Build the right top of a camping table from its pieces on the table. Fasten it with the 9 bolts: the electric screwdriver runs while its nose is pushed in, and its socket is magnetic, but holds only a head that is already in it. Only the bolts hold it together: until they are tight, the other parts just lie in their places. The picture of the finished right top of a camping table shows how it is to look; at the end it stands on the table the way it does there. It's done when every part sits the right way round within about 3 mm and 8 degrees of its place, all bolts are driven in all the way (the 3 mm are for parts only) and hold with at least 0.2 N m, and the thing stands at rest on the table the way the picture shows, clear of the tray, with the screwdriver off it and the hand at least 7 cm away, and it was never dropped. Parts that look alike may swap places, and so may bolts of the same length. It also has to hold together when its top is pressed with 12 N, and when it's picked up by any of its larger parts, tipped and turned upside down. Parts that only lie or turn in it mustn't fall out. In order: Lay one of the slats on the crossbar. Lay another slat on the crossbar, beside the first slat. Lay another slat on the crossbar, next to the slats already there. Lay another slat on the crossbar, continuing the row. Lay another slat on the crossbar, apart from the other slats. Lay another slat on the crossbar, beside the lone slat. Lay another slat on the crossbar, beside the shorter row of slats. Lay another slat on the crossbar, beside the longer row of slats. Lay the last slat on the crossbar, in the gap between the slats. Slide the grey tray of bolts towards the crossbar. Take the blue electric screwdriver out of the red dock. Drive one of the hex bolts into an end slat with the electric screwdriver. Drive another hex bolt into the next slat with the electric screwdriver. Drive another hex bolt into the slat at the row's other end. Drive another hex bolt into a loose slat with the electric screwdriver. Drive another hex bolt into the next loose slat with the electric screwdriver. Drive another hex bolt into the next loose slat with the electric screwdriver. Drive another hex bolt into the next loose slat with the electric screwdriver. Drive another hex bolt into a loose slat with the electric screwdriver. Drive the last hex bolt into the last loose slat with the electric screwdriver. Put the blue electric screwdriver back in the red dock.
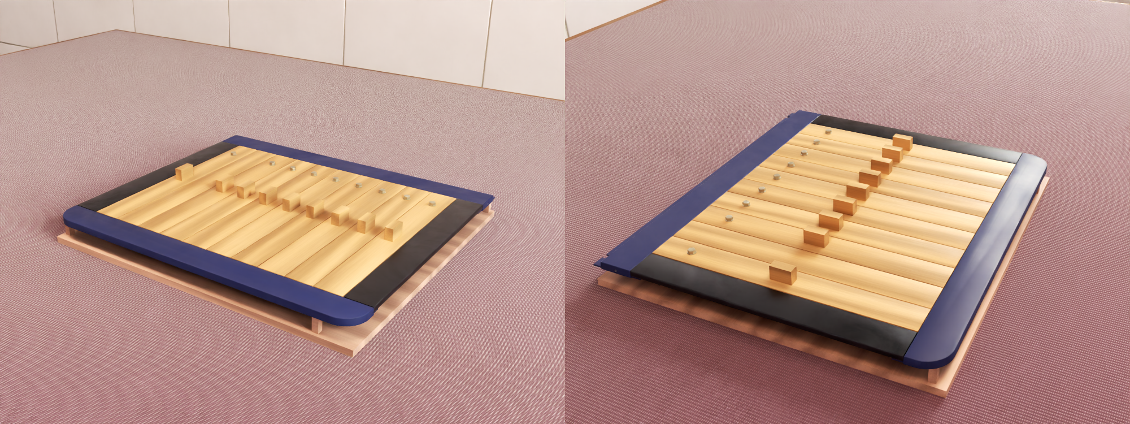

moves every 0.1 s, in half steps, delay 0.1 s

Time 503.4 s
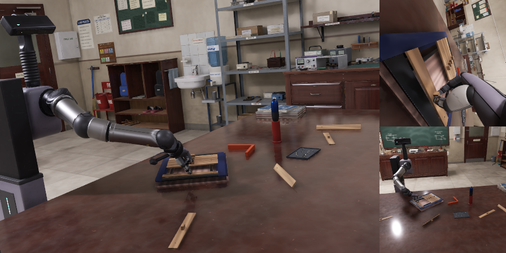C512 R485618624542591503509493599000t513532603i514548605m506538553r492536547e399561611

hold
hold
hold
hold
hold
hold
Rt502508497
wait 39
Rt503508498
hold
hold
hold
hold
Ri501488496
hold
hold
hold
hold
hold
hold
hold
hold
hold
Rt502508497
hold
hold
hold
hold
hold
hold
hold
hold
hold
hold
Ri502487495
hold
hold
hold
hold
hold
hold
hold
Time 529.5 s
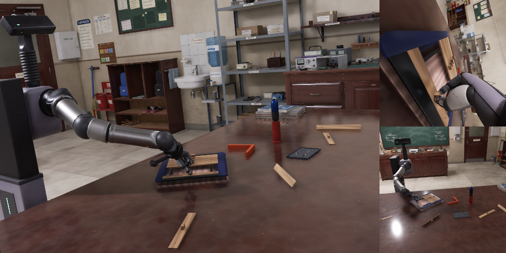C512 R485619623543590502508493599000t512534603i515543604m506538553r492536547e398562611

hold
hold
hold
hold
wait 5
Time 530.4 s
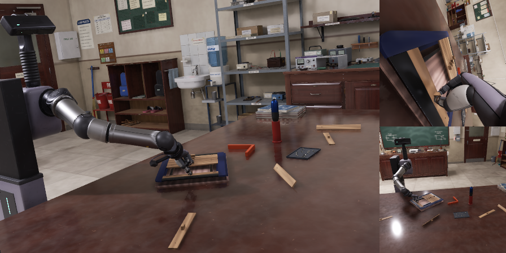C512 R485619624543590502508493599000t512534603i515543604m506538553r492536547e399562611

hold
hold
Rt502510496i501490496
R500500500t504521489i504479488m500500501r500500501
R500498500t503523488i504477487
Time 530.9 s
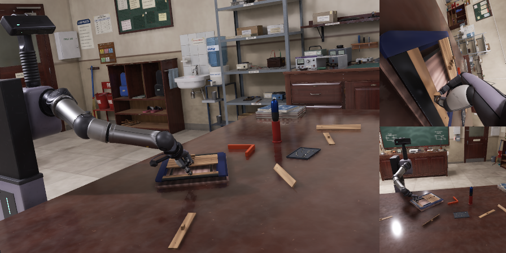C512 R485619623543590502508493599000t512534603i514543604m506538553r492536547e399562611

Rt501508497i502491496
Rt500498501i500501500
R499498503t500496501i500503500
hold
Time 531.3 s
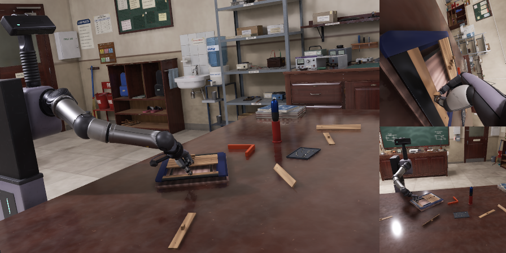C512 R486619623543590502508493599000t512534603i515544604m506538554r492536548e398562611

hold
Rt501496500i500502500
R499496503t501494500i500503500
R498492501t501494500
R494486501t501494500
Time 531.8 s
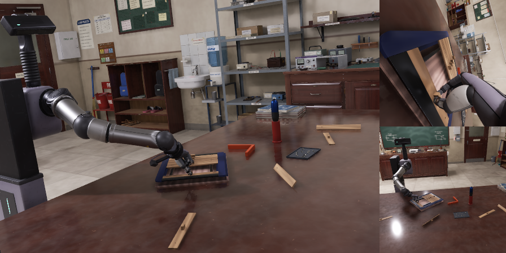C512 R486619623543590502508493599000t512531603i515547604m506538554r492536548e398562611

R489480502
R489466502t499500500
R489454502e483492487
R494452501i499502501m500499502r500499502
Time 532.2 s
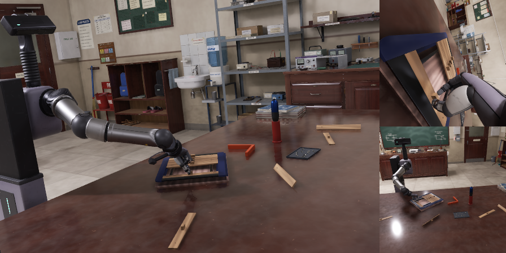C512 R484616623543590502508493599006t513525603i514549604m506538554r492536548e397561610

R496460500t500500501i499503501m500499504r500499504
R497472502t501499501i499504501m499500505r500499504
Rm499500503r500499504
Rt500499500i499502500r500499504
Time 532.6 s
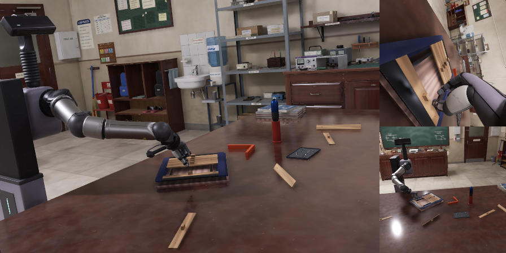C512 R484610623543590502508493599006t512526604i514552605m506537557r492535551e395559608

Rt500499500m500500502
hold
Rm500500502r500500501
Rm500500502
hold
Rt501500500i500502501
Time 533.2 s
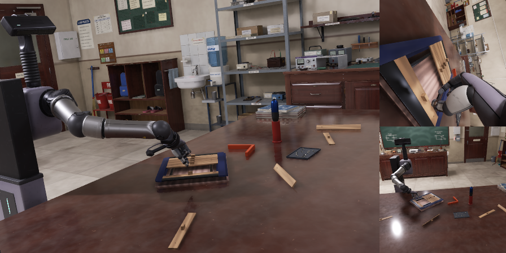C512 R484609623543590502508493599008t512525604i513554605m505537561r492534555e394559608

Rt512505500i499519501m500500510r500499503
Rt533519493i502540496m498516534r499502522
Rt542534481i511557481m497556542r495531544
Rt533542470i513550474m499590514r491576532
Rt516534473i511529480m501578490r490587502
